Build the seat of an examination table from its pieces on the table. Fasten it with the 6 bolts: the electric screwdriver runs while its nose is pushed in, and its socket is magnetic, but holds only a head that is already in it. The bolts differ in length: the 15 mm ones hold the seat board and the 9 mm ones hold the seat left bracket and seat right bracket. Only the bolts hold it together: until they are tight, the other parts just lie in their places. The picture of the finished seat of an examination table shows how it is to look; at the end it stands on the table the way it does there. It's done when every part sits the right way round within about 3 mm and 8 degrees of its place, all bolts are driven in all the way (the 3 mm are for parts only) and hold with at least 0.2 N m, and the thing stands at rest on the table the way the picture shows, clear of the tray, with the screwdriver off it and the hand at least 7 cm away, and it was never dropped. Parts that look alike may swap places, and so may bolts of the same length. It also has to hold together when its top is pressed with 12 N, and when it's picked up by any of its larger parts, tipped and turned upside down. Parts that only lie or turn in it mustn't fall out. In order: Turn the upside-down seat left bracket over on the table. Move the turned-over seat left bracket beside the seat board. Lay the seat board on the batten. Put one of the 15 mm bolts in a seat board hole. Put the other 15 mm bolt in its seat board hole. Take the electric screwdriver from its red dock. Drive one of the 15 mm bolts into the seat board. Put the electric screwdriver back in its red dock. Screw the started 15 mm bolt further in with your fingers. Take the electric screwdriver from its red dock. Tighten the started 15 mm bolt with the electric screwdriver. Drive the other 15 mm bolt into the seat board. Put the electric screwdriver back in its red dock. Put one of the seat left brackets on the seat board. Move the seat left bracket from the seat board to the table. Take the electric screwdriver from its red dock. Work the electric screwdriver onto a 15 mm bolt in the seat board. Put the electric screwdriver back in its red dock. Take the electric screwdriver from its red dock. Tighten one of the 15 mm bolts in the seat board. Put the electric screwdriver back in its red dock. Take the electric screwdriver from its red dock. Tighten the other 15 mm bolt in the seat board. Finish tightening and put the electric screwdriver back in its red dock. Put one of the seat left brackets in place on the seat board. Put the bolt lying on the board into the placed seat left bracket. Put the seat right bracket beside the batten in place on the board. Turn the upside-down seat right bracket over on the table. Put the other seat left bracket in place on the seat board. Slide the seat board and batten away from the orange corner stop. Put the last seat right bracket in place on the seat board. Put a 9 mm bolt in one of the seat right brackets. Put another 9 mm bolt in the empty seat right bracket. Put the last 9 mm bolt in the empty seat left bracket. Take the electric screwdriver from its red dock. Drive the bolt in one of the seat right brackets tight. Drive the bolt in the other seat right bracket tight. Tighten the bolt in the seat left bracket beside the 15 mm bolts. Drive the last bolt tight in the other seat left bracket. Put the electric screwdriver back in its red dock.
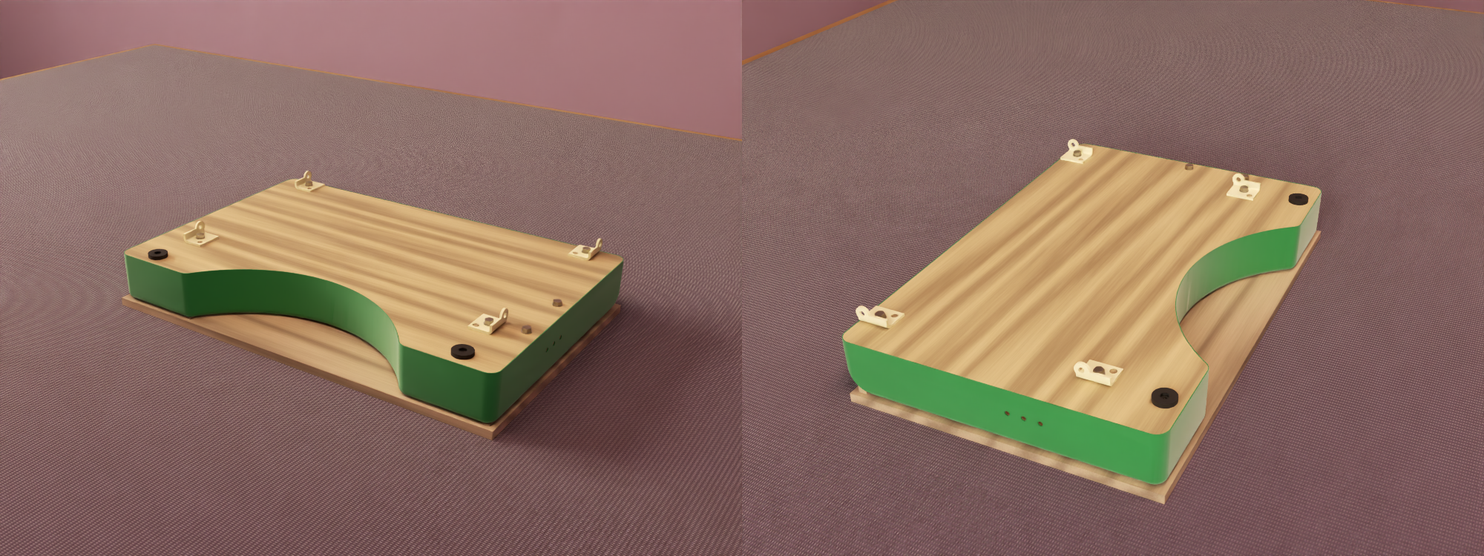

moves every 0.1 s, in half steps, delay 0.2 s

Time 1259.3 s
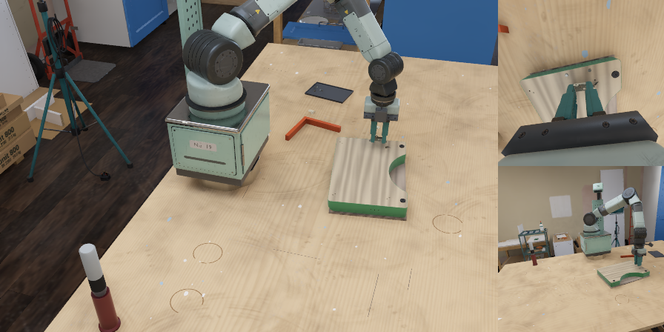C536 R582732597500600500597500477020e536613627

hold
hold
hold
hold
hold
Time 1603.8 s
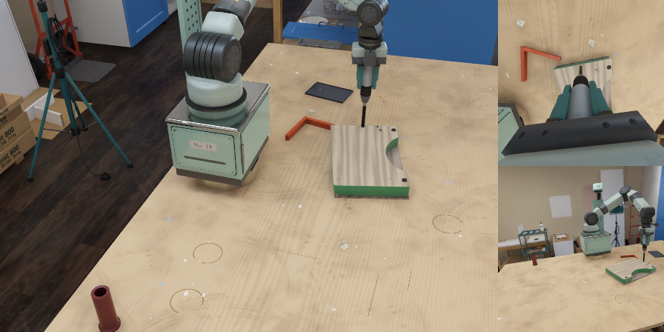C536 R576702623500600500600500490031e507606648

R501502502
hold
R500504500
R500502500
hold
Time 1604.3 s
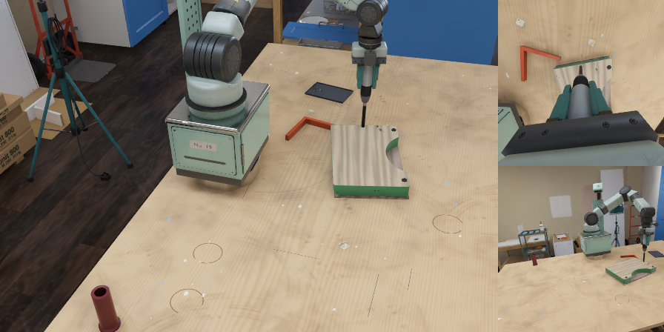C536 R576702623500600500600500490031e507606649

hold
hold
R500502500
hold
hold
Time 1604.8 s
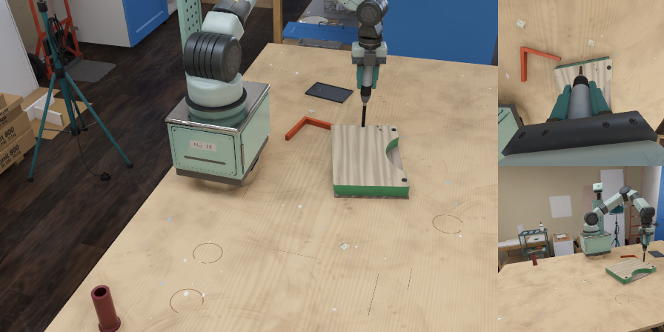C536 R576702623500600499600500491031e507607649

hold
hold
hold
hold
hold
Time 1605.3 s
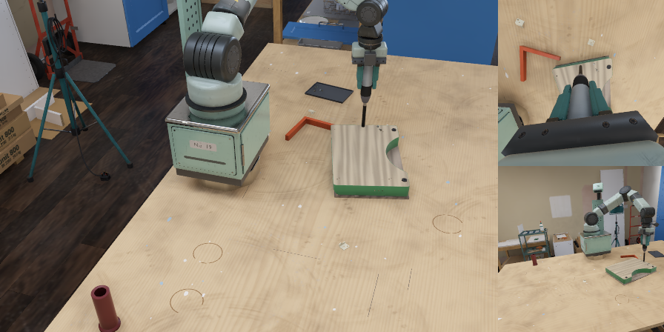C536 R576702623500600499600500491031e507607649

hold
hold
hold
hold
R500504500
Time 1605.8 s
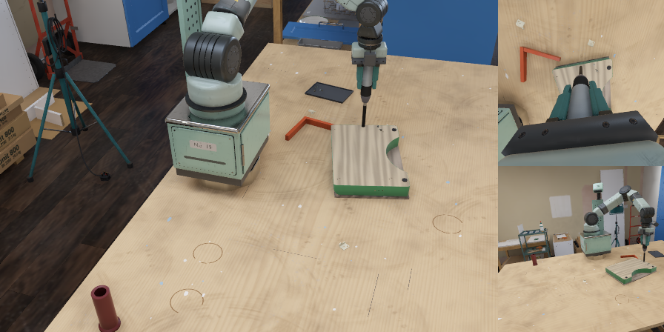C536 R576702623500600500600500490031e507606648

R500502500
hold
hold
R499504503
R501502502
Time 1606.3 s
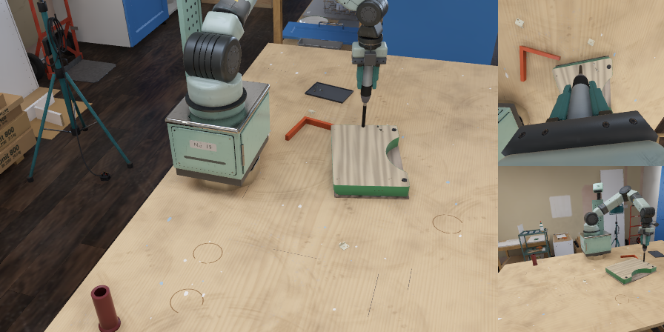C536 R576702623501600499600499490031e507607649

hold
hold
hold
hold
hold
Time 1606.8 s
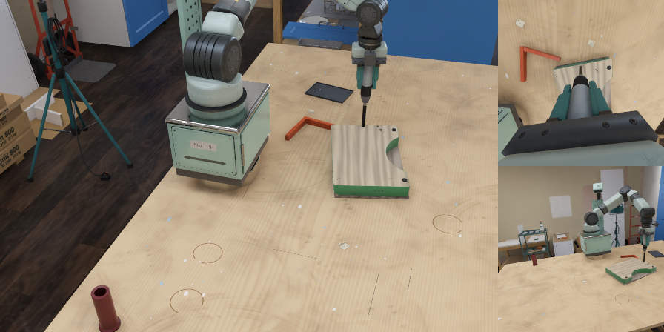C536 R576702624500600501600500490031e507606648

hold
hold
hold
hold
hold
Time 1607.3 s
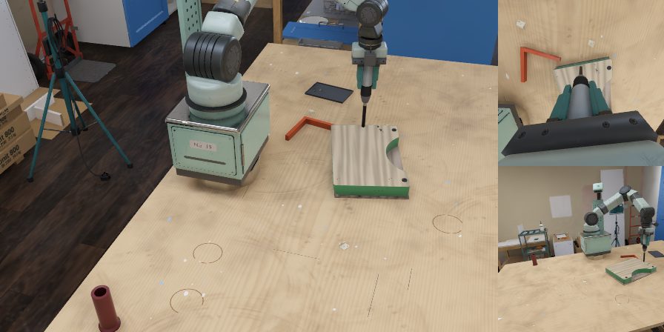C536 R576702624500600500600500490032e507606648

hold
hold
hold
hold
hold
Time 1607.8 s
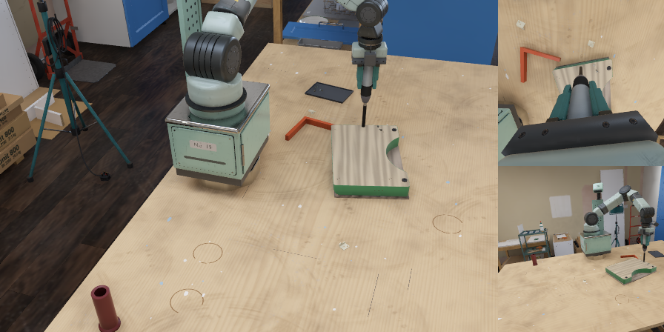C536 R576702624501600500600499490031e507606648

R499502498498500501500
hold
hold
hold
R498502501
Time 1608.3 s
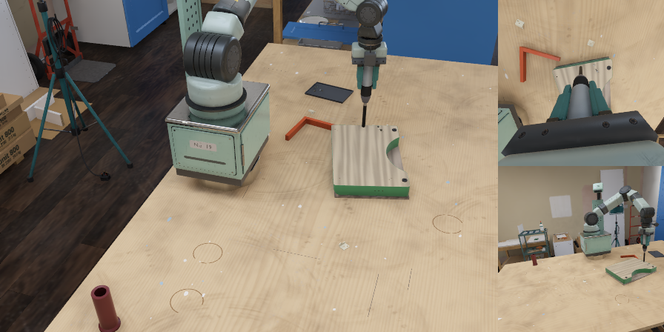C536 R576702623501600499600499491031e507607649

hold
hold
hold
hold
hold
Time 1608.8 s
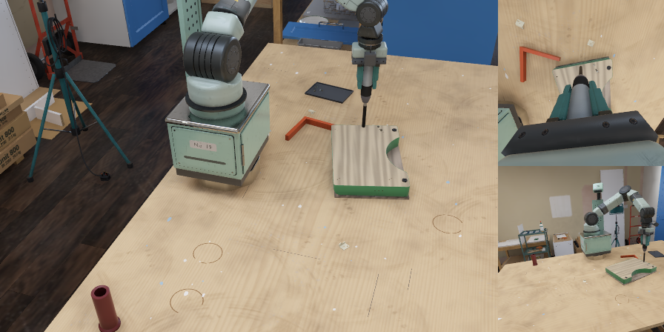C536 R576702624501600500600499491031e507606649

R500504500
R500502500
hold
hold
R497502499
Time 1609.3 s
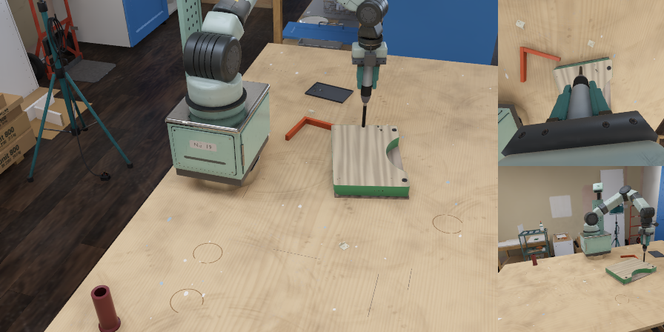C536 R576702624500600500600500491031e507606648

hold
R498502501
R499502504
R499504504
R499510504
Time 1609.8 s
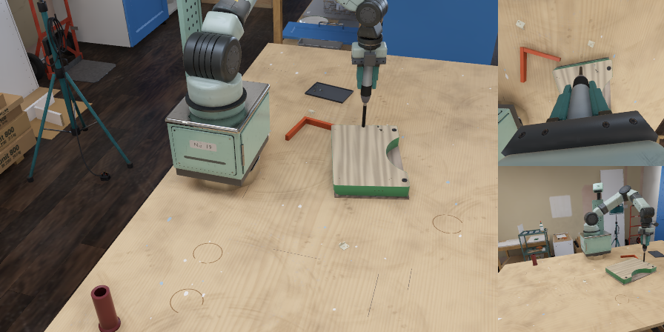C536 R576702624501600500600499491031e507606648

hold
R501500502
hold
R500498500
hold
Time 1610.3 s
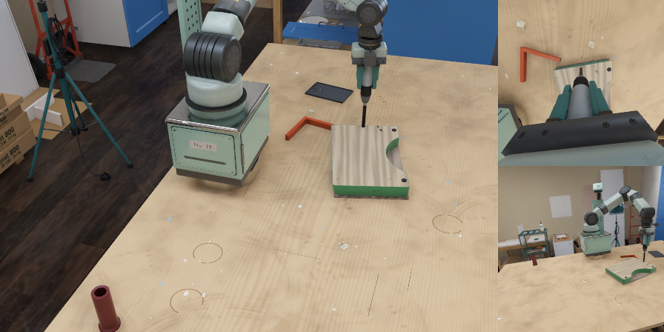C536 R576702624500600500600500491032e507606648

hold
hold
R500504500
R500502500
hold
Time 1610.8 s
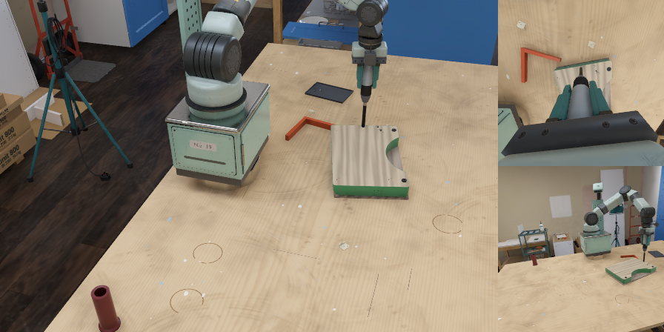C536 R576702624500600500600500491032e507606648

hold
hold
hold
hold
hold
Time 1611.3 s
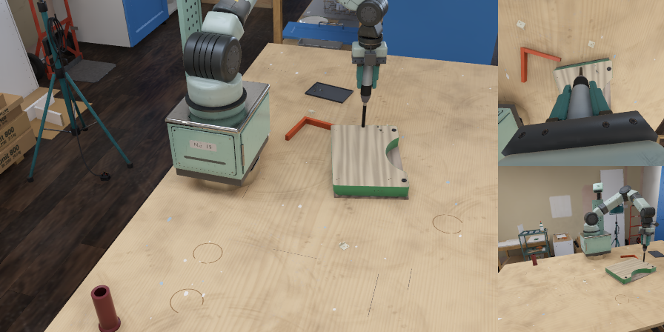C536 R576702624500600500600500491032e507606648

hold
hold
hold
hold
hold
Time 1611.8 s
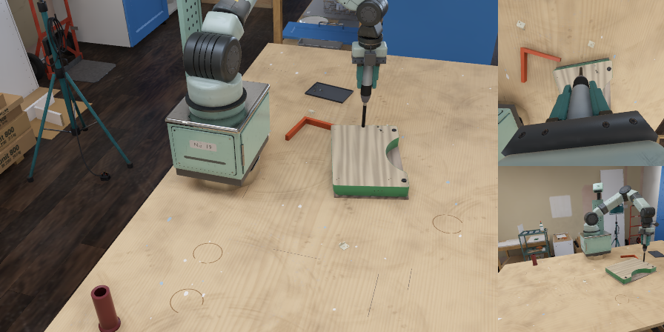C536 R576702624500600500600500491032e507606648

hold
hold
hold
hold
hold
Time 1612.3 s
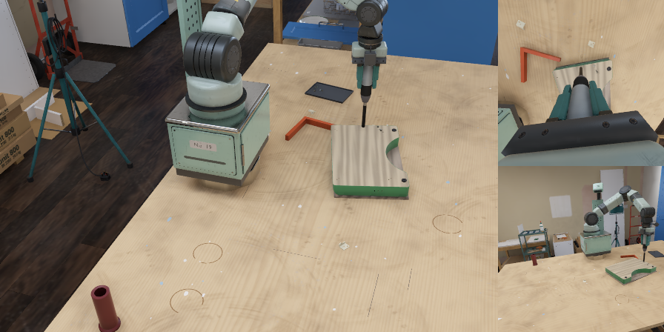C536 R576702624500600500600500491032e507606648

hold
hold
hold
hold
hold
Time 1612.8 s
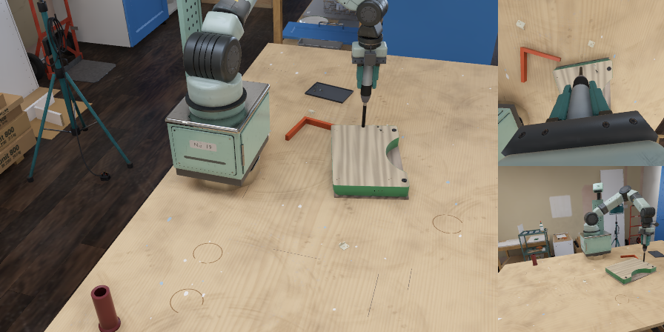C536 R576702624501600500600499491032e507606648

R498504501
R498502501
hold
R498504501
R500502500
